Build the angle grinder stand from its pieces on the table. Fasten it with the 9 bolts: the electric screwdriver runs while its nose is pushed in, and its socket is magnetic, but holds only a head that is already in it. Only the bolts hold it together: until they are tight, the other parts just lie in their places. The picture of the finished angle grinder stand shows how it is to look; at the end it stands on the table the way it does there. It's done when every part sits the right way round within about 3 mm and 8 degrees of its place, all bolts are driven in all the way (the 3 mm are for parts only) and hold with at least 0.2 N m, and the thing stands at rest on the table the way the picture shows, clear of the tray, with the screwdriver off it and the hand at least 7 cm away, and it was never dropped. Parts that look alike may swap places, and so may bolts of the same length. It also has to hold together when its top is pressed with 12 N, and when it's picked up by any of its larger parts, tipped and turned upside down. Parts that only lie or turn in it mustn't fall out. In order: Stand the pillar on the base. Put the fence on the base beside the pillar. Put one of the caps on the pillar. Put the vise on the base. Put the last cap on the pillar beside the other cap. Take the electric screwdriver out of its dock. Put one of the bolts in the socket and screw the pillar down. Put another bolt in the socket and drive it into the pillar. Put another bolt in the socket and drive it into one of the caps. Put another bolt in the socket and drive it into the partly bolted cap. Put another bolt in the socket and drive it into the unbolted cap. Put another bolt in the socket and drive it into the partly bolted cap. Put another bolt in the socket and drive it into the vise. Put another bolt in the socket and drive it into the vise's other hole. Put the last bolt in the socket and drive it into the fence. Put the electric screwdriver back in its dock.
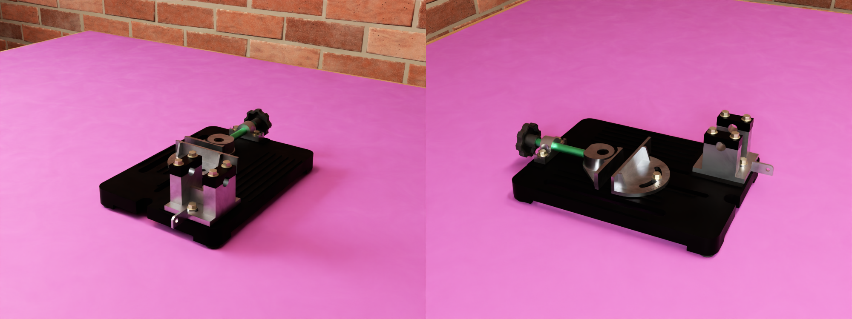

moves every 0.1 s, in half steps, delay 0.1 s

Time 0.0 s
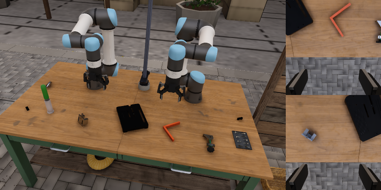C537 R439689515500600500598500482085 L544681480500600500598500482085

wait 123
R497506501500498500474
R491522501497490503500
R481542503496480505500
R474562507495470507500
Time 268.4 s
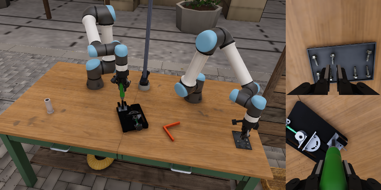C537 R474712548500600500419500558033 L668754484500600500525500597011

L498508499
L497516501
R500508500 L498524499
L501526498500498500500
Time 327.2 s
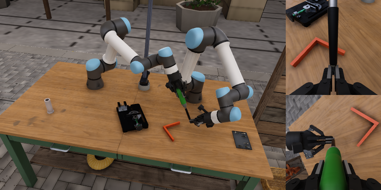C537 R567700517541586470428551547033 L588739502437563545558500581003

R502504501488476508500
R502506501491480507500 L499498502
R503506499495490502500
hold
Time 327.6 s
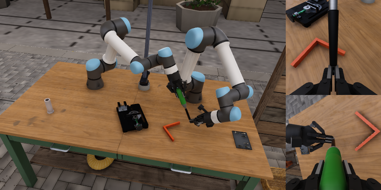C537 R567700518541586470419549533033 L588739502437563545558500581004

hold
hold
R501506498500500500500
hold
hold
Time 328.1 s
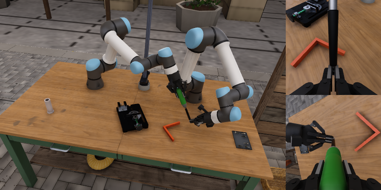C537 R567700517541586471419549533033 L588739502437563545558500581003

R502504501
hold
hold
hold
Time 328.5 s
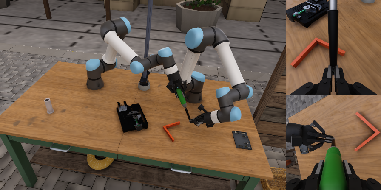C537 R567700518541586470419549533033 L588739502437563545558500581003

hold
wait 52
L497498501501500503514
L497498501501500503511
hold
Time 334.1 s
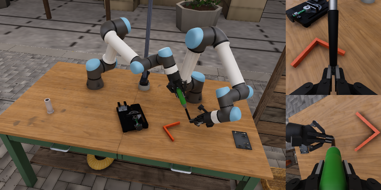C537 R567700517540586470419549533033 L588739502437562546558500581021

hold
hold
R500498500
L502500501
R497492501 L505496498
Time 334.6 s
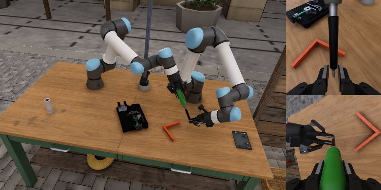C537 R568701517541586471419549533033 L588738502436562546558500581017

R492482503 L509490495
R486470509500500500500 L517484490
R476462516501500503500 L526480483498502499500
R456458523504502506500 L541476480483512504500
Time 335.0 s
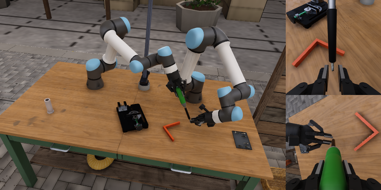C537 R565696519541587471419549533033 L591736501436562545558500581017

R433462527510504508500 L556476479467526508500
R416466531511506509500 L569488483455540510500
R407474534513506512500 L578502488449548510500
R402478534512506513500 L583512492447554509500
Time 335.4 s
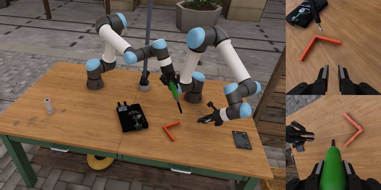C537 R550689525535590475418542538033 L604732496442570541574524563017

R401482531512506513500 L579516495448556507494
R399486531512506513500 L577520496450558506500
R396490534511508515500 L578522499451560504500
R400492533513508516500 L575526500452560500500
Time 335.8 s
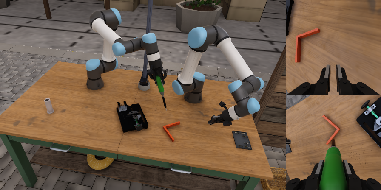C537 R529686532526595482416531545033 L621736495453581534588545514011

R402492534513506516500 L577526501453562498500
R400492533511506515500 L576526498458564496500
R398492534511506515500 L576526498462564493500
R395494535511508515500 L575528500463566491500
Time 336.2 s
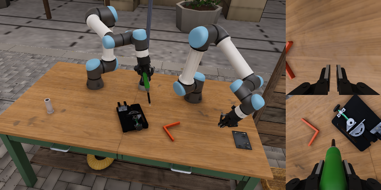C537 R507685540515598489416518551033 L638741495466591524581541458011

R398498534511508515500 L575528500464568492500
R405506533510506513500 L575528500470570490500
R416516533510506513500 L577528501470570488500
R438526527508504512500 L577528501473570487500
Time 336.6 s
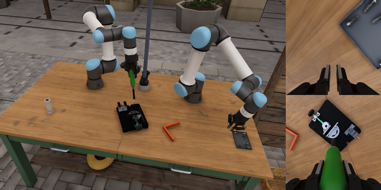C537 R486685548506600496418507556033 L654747495480597514549522416011

R457534515506504511500 L575526500476570486500
R480532507 L570524498481566484500
R493524501 L565520500484560485500
R500516500 L549516500489546489500
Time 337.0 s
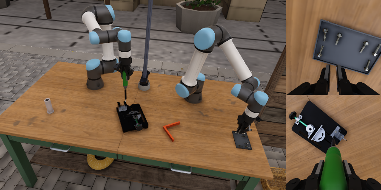C537 R479692551500600500419500558033 L670752495494600504503504400011

R500512500 L533512503493532491500
R500506500 L516506502496516494500
hold
hold
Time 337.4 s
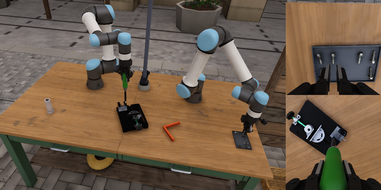C537 R479695551500600500419500558033 L677754495499600500483500402011

L500500500
hold
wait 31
R500500500
R499504502
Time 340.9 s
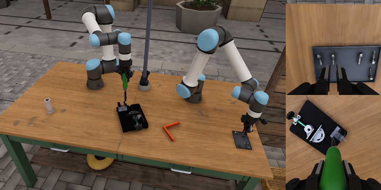C537 R479695551500600500419500558033 L677754495499600500483500401011

R499506502
R502504501
R502504501
R500506500
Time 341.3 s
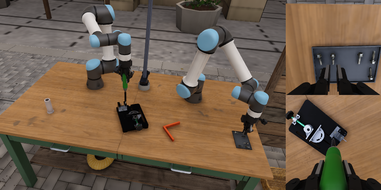C537 R479696551500600500419500558033 L677754495499600500483500401011

R500508500
R500508500
R500508500
R500508500
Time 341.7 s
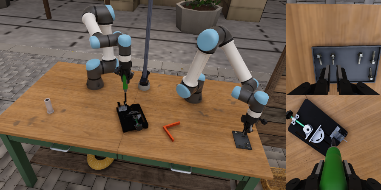C537 R479698551500600500419500558033 L677754495499600500483500401011

R500506500
R500504500
R500504500
hold
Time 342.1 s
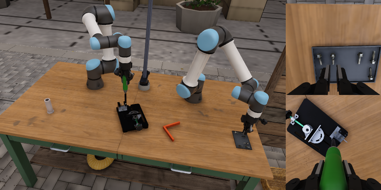C537 R479700551500600500419500558033 L677754495499600500483500401011

R500502500
R500502500
R500504500
R500498500
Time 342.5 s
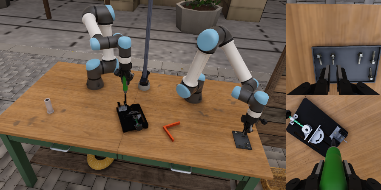C537 R479700551500600500419500558033 L677754495499600500483500401011

hold
hold
hold
hold
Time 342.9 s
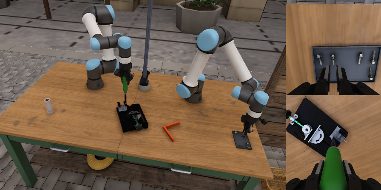C537 R479700551500600500419500558033 L677754495499600500483500401011

hold
hold
hold
hold
hold
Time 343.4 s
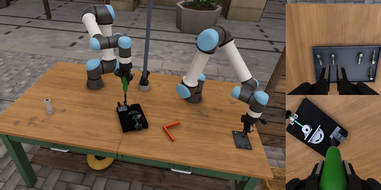C537 R479700551500600500419500558033 L677754495499600500483500401011

hold
hold
hold
hold
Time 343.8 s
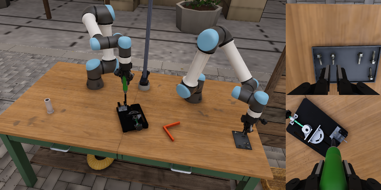C537 R479700551500600500419500558033 L677754495499600500483500401011

hold
hold
hold
hold
hold
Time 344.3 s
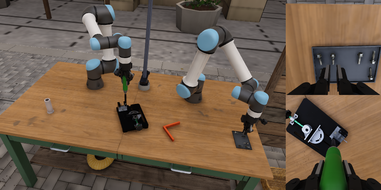C537 R479700551500600500419500558033 L677754495499600500483500401011

hold
hold
hold
hold
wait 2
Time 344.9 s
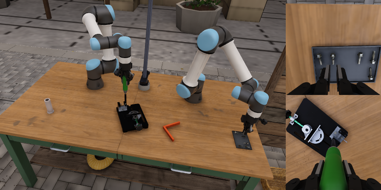C537 R479700551500600500419500558033 L677754495499600500483500401011

hold
hold
hold
hold
hold
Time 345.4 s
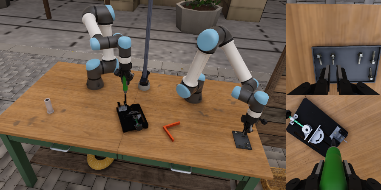C537 R479700551500600500419500558033 L677754495499600500483500401011

hold
hold
hold
hold
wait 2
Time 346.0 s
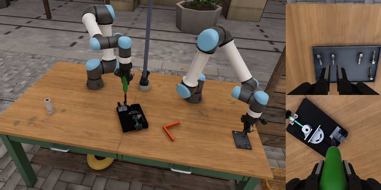C537 R479700551500600500419500558033 L677754495499600500483500401011

hold
hold
hold
hold
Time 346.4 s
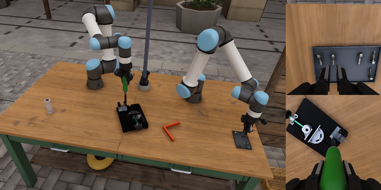C537 R479700551500600500419500558033 L677754495499600500483500401011

hold
hold
hold
hold
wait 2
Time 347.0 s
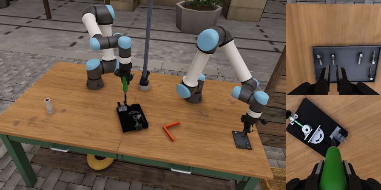C537 R479700551500600500419500558033 L677754495499600500483500401011

hold
hold
hold
hold
hold
